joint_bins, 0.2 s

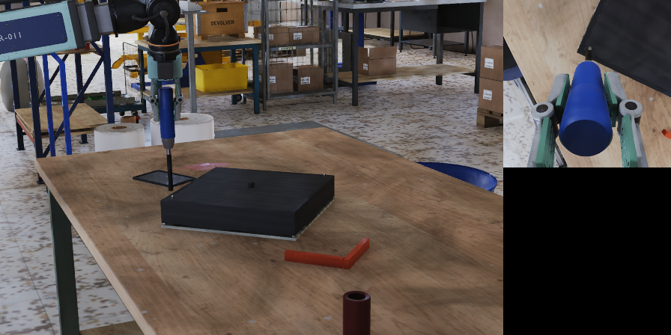R joints 15 98 12 12 10 -98 93, 524 -88 256, 5 18 -98, 96 -29 0, 32. Torso joints 685. Base. Camera -14 -1791 583, 38 89 -25, 92 -40 -2

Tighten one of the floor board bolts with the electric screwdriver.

128 128 128 128 128 128 128 0 128 128 128 128
